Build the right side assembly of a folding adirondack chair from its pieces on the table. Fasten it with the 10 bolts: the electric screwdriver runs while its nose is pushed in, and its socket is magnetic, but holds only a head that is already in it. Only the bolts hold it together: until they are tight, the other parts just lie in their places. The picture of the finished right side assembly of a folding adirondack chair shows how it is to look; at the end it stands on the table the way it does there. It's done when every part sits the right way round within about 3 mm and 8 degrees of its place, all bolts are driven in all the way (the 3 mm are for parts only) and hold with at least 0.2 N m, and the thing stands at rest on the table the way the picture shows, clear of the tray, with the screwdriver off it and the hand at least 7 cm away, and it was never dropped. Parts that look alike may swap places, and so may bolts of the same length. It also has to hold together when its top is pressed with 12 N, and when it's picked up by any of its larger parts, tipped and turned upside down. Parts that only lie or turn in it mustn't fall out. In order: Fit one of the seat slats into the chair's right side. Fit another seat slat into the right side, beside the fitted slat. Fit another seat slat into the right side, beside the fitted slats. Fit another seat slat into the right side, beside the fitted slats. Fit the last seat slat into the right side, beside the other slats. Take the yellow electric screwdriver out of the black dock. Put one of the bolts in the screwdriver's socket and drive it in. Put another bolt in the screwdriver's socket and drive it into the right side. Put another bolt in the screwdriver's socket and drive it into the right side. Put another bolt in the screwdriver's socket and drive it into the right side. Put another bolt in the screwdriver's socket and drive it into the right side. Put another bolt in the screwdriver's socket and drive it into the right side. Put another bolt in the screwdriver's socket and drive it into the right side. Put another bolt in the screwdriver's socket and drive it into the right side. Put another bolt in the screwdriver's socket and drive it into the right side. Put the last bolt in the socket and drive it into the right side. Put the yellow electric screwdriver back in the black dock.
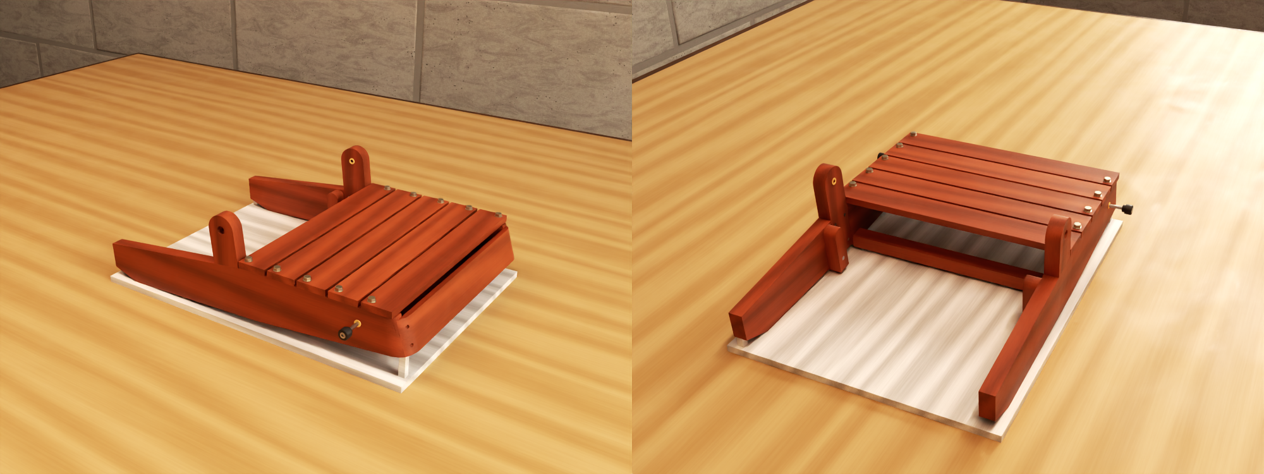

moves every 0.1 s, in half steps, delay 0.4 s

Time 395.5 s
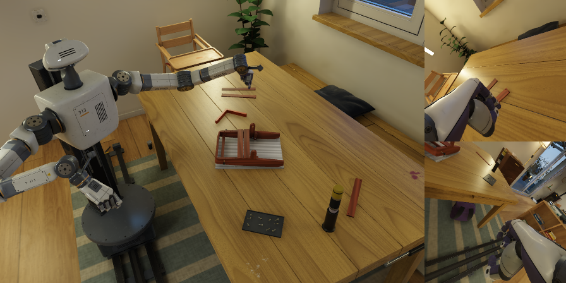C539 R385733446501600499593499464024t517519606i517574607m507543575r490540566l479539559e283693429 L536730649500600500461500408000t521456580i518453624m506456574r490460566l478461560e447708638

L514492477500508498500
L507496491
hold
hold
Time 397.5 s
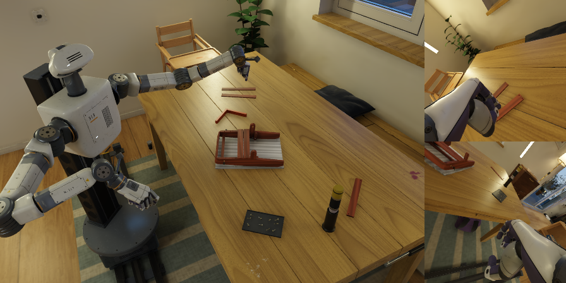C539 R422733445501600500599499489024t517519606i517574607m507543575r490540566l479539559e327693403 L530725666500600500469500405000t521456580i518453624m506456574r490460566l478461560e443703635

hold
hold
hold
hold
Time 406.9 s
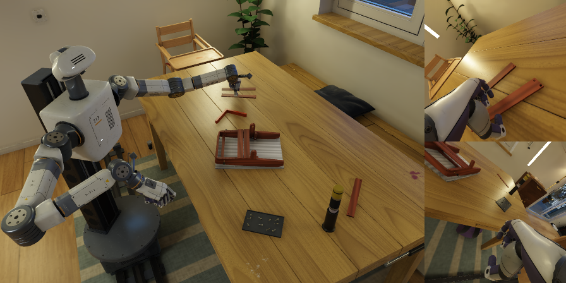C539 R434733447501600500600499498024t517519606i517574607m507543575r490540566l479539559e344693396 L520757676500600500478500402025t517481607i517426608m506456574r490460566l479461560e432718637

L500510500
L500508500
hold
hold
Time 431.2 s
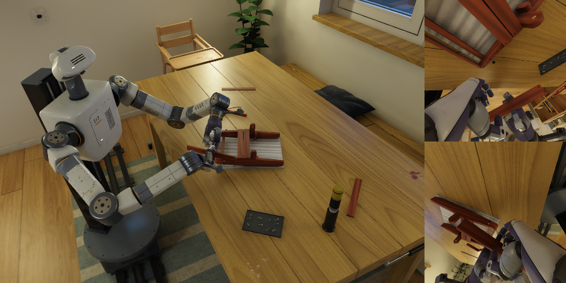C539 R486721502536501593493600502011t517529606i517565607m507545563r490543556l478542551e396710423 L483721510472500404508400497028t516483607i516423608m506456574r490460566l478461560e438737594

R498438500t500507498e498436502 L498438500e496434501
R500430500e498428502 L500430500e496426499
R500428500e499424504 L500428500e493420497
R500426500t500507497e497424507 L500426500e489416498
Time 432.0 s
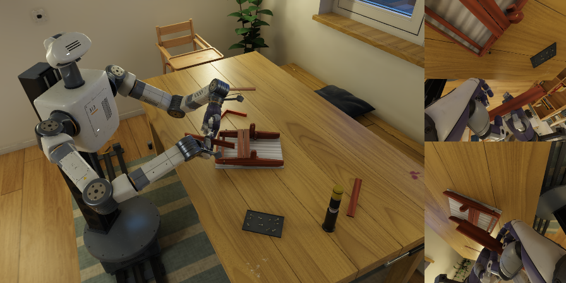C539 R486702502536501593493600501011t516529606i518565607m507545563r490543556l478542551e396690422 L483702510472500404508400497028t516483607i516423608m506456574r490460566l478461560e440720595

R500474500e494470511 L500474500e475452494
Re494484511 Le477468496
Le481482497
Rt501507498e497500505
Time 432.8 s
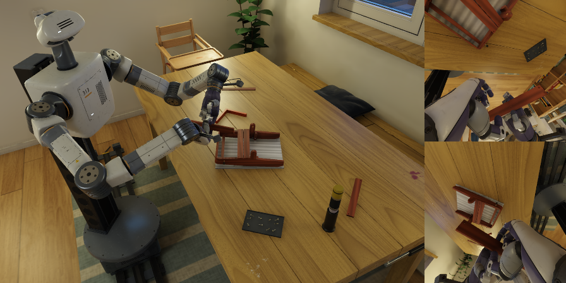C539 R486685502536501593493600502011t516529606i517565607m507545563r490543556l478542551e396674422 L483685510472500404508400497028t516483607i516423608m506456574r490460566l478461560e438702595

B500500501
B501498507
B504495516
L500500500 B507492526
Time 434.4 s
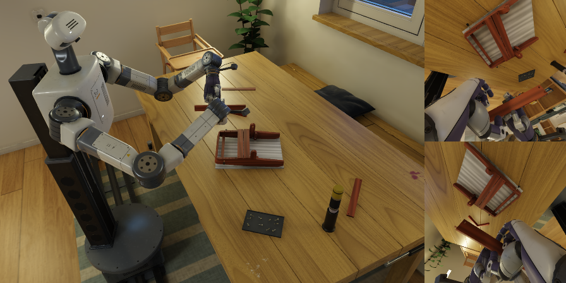C539 R498686537502501600493600499011t516529606i517565607m507545563r490543556l478542551e441674432 L492685544507500400508400500028t516483607i516423608m506456574r490460566l478461560e421702608

Rt501507498 B503467580
B502468578
B499470573
B497473567
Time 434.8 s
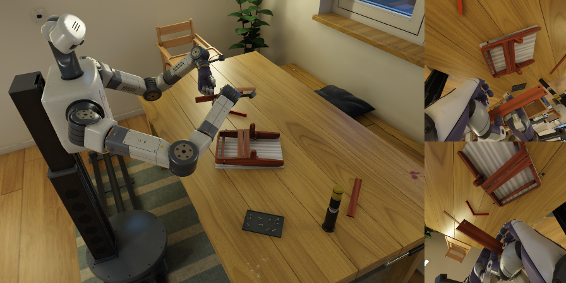C539 R496686560477501597493600497011t516529606i517565607m507545563r490543556l478542551e466674444 L488685565532500405508400502028t516483607i516423608m506456574r490460566l478461560e404702610

B497477559
B497480552
B497484544
B496487535
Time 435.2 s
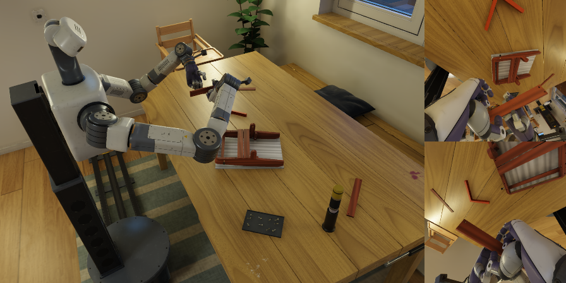C539 R485686579456501590494600496011t516529606i517565607m507545563r490543556l478542551e483674459 L477686582552500415507400504028t516483607i516423608m506456574r490460566l478461560e385702606

B497491527
B498494517
hold
hold
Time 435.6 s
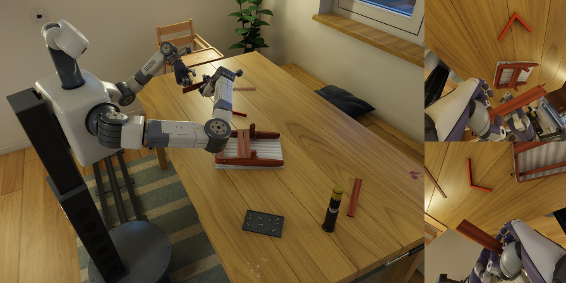C539 R474685590443501582495600495011t516529606i518565607m507545563r490543556l478542551e491674471 L466685592565500424506400505028t516483607i516423608m506456574r490460566l478461560e371702601

hold
hold
hold
hold
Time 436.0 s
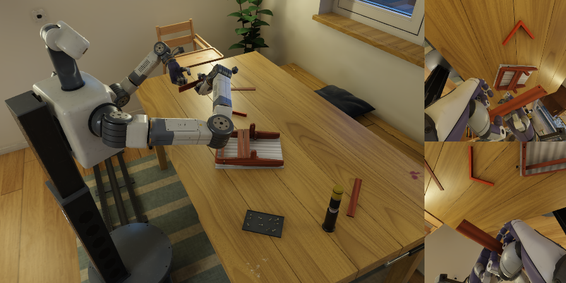C539 R469685593438501579495600495011t516529606i518565607m507545563r490543556l478542551e492674476 L461685595569500428506400505028t516483607i516423608m506456574r490460566l478461560e365702599

hold
hold
hold
hold
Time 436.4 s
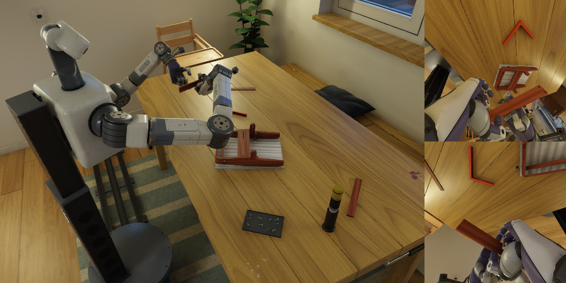C539 R470685593438501579495600495011t516529606i517565607m507545563r490543556l478542551e492674476 L461685595569500427506400505028t516483607i516423608m506456574r490460566l478461560e366702599

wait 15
Rt502507497
hold
hold
hold
hold
hold
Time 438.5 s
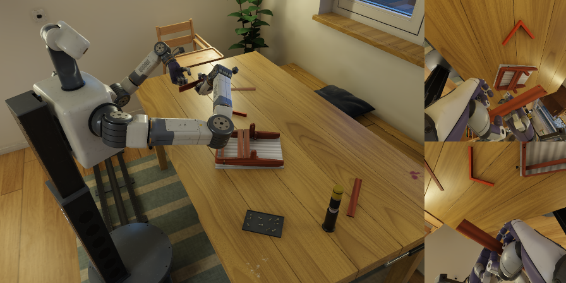C539 R470685593438501579495600495011t517529606i518565607m507545563r490543556l478542551e492674476 L461685595569500427506400505028t516483607i516423608m506456574r490460566l478461560e366702599

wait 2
R502502498502498498500 L502502500502502500500
R505504493503496495500t500507497 L504506501506504499500
R512506488505490491500 L508512501511510496500
R519508483508486485500 L512518500515516493500
R527512477511480480500t500507498 L516524501521520492500
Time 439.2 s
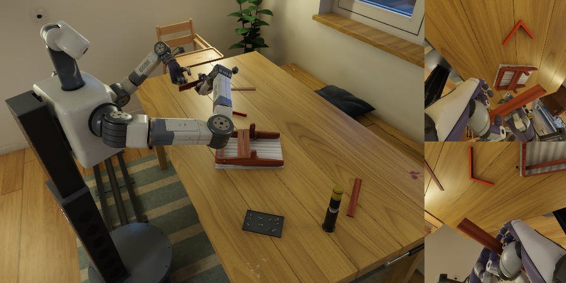C539 R470685593438501579495600495011t518529606i518565607m507545563r490543556l478542551e492674476 L461685595569500427506400505028t516483607i516423608m506456574r490460566l478461560e366702599

R531514470514476475500 L520528501525524492500
R533514466514474473500 L523530502529526491500
R532512464514474473500 L522532500529526491500
R533512468514474475500 L520532501529526489500
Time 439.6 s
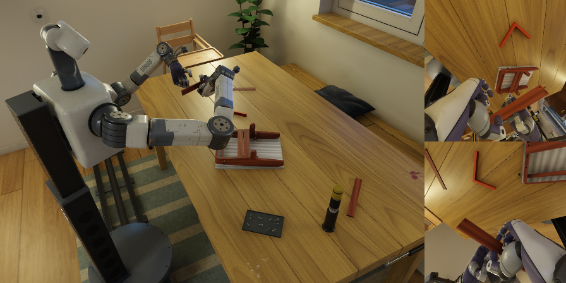C539 R472687590433503574503600499011t517529606i517565607m507545563r490543556l478542551e493674474 L462688595563504422503400497028t516483607i516423608m506456574r490460566l478461560e367701600

R531514470516474475500 L520532499529526489500
R528514473514472473500 L520532501529526491500
R528516473514472473500 L520532501529526491500
R526512473514472475500 L522532500529526491500
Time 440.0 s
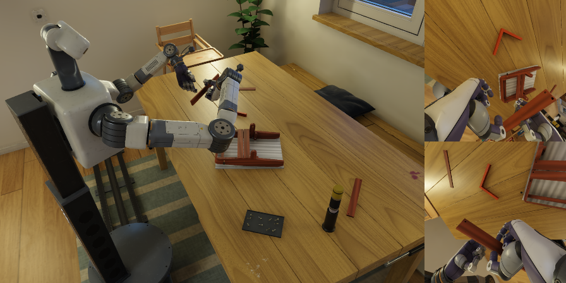C539 R478690583422510562520597510011t517529606i517565607m507545563r490543556l478542551e493675471 L466695595549517414495403478028t516483607i516423608m506456574r490460566l478461560e371697600

R526512473514472475500 L522532498529526489500
R524510476514470475500 L522530498529526489500
R524512476514470475500 L520532501529526489500
R520514476512470476500 L520532499529524491500
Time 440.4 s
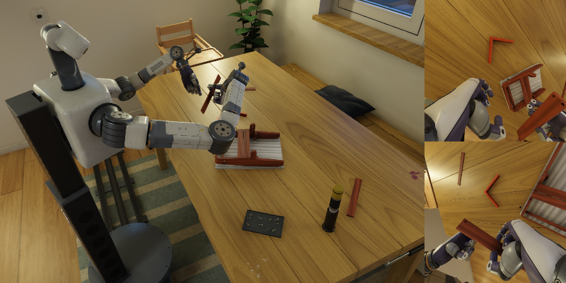C539 R484693577414519547533591525011t517529606i518565607m507545563r490543556l478542551e493675469 L470702595534531411482409462028t516483607i516423608m506456574r490460566l478461560e375694600

R521514478512472476500 L522530496529524491500
R519512479512470476500 L522530496529526489500
R519512479512470478500 L520530497529526489500
R517512481512468478500e502490502 L519530495529526491500
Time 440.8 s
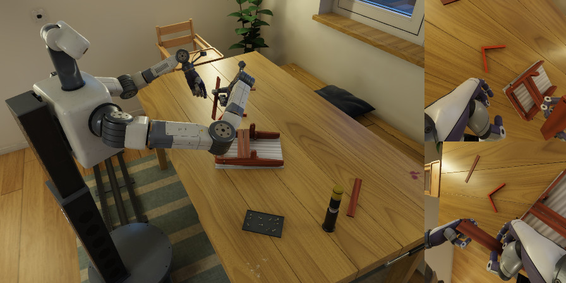C539 R488696571410530531541581542011t517529606i518565607m507545563r490543556l478542551e494675468 L473709595520546414468420450028t516483607i516423608m506456574r490460566l478461560e378691600

R515514481512468478500 L522528496529526491500
R515514481512468478500 L522530496529526489500
R515512481513468480500 L522532496529526489500
R515512483511468480500 L519532495529526489500
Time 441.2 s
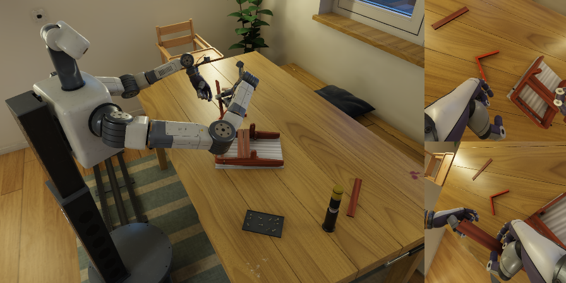C539 R492699566411542516543570557011t517529606i518565607m507545563r490543556l478542551e494675468 L477716594509562422453433442028t516483607i516423608m506456574r490460566l478461560e382690598

R515514483511468480500 L520532497529526491500
R513514484511468480500 L518532497529526491500
R513514484511466480500 L519534495529526489500
R511512484511466480500 L519534495529526489500
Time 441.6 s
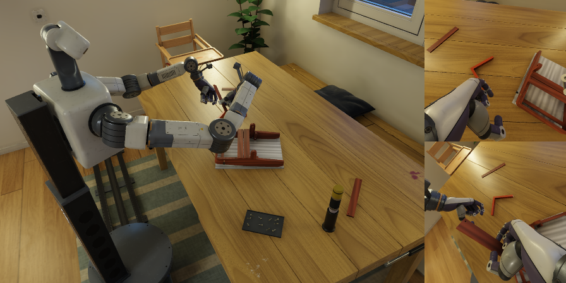C539 R496702562416554501538558572011t517529606i518565607m507545563r490543556l478542551e494673468 L481722594500576435438449441028t516483607i516423608m506456574r490460566l478461560e384689596

R511512484511466480500 L517534495529526489500
R511514484511466482500 L517532495529526489500
R511514484511466482500 L517534493529526489500
R509514484509466482500 L517534493529526489500
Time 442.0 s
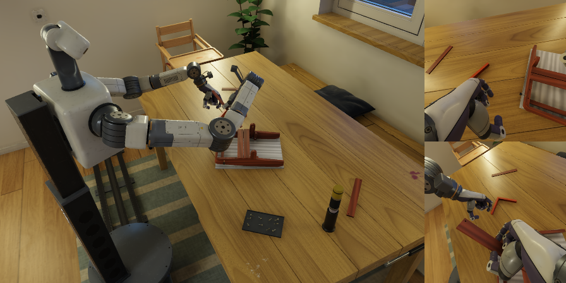C539 R499705558426566487528548583011t517529606i518565607m507545563r490543556l478542551e494673470 L485729594495587451424465445028t516483607i516423608m506456574r490460566l478461560e386690595

R509514484509466482500 L515534491529526491500
R509516484509464484500 L515534491529526491500
R509516484509464484500 L517532493527526489500
R508516485509464484500e502494500 L515530495525524490500
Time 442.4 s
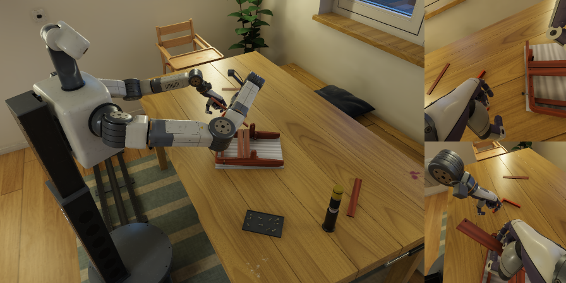C539 R501708555440576477513538592011t517529606i518565607m507545563r490543556l478542551e494673470 L488736593494595470413481455028t516483607i516423608m506456574r490460566l478461560e387692593

R506514487509464484500 L513526496521520492500
R506514487509464484500 L508518499515514495500
R506514487510464486500 L504512499510508496500
R506516487508464486500 L502506500504504497500
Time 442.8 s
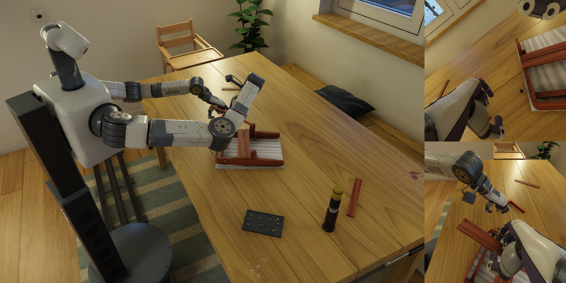C539 R504712551455584469494532595011t517529606i518565607m507545563r490543556l478542551e494673471 L491743593497599490405494469028t516483607i516423608m506456574r490460566l478461560e387694591

R506516487508464488500 L500502500
R504516487508462488500
R504514487508462488500
R504514487508462486500
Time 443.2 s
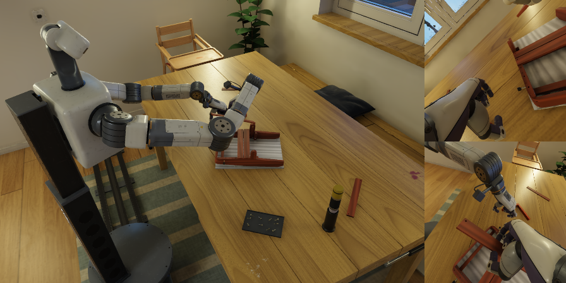C539 R506715548473590466473527592011t517529606i518565607m507545563r490543556l478542551e494673470 L493746593500600500403500477028t516483607i516423608m506456574r490460566l478461560e387695590

R504516487508462488500
R504516489508462488500
R502516489509462490500
R501516492509462490500
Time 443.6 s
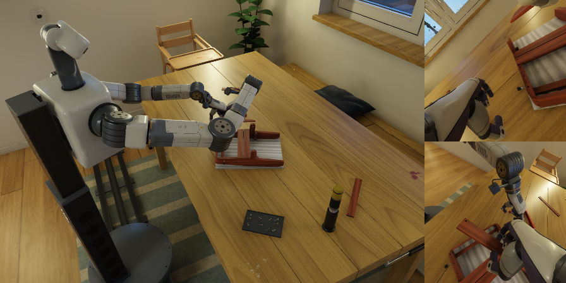C539 R507718546489593466452525584011t517529606i518565607m507545563r490543556l478542551e494674470 L493747593500600500403500477028t516483607i516423608m506456574r490460566l478461560e387695590

R501516492507462491500
R499516492507462491500
R497516494507462493500e501498496
R497518494507462493500
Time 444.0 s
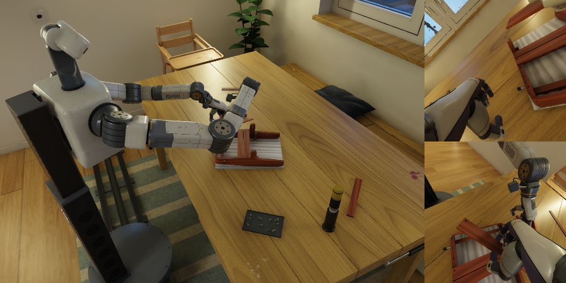C539 R509722544505596471434525571011t517529606i518565607m507545563r490543556l478542551e493675469 L493747593500600500403500477028t516483607i516423608m506456574r490460566l478461560e387695590

R497516494507462493500
R497516494507460495500
R495516497507460495500
R495518497505462495500
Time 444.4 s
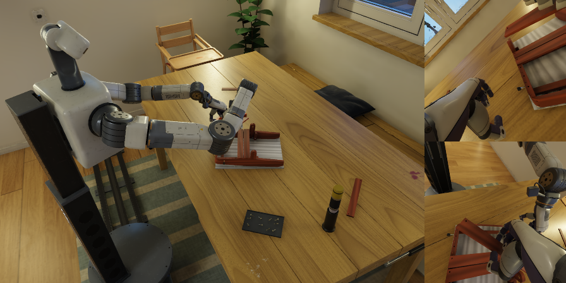C539 R509725543518596479419527552011t517529606i518565607m507545563r490543556l478542551e493675469 L493747593500600500403500477028t516483607i516423608m506456574r490460566l478461560e387695590

R494520499505464495500
R496524499506468497500
R498530500504474497500
R500534498502484498500
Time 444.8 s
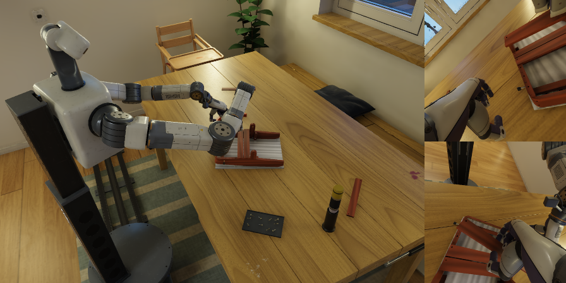C539 R509728542526596490409528530011t517529606i518565607m507545563r490543556l478542551e493676468 L493746593500600500403500477028t516483607i516423608m506456574r490460566l478461560e387695590

R498534498502492498500
R498526498
R498518500
R500510500
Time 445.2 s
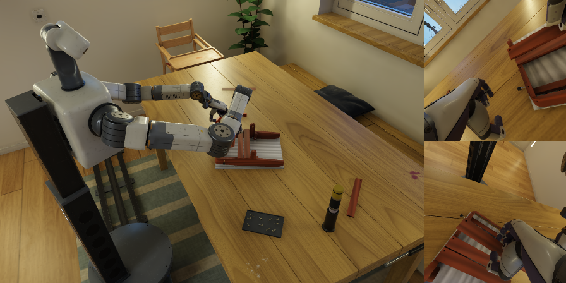C539 R508733542530595498405530511011t517529606i518565607m507545563r490543556l478542551e493678468 L493746593500600500403500477028t516483607i516423608m506456574r490460566l478461560e387695590

hold
hold
hold
hold
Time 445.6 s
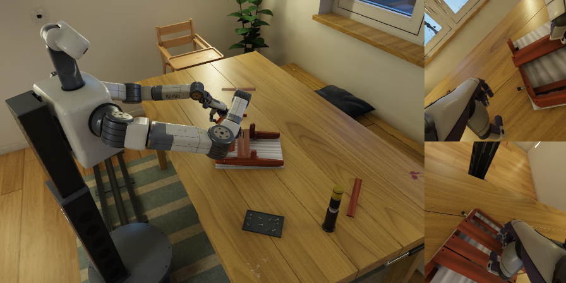C539 R508738542531595499405531510011t517529606i518565607m507545563r490543556l478542551e492680468 L493746593500600500403500477028t516483607i516423608m506456574r490460566l478461560e387695590

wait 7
Rt500507497
hold
hold
hold
hold
hold
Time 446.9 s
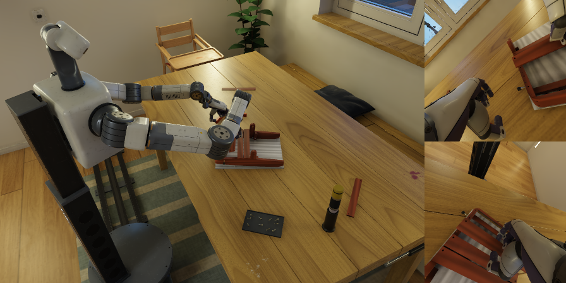C539 R508739542531595499405531510011t517529606i518565607m507545563r490543556l478542551e492680468 L493746593500600500403500477028t516483607i516423608m506456574r490460566l478461560e387695590

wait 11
Rt501507497
hold
hold
hold
hold
hold
hold
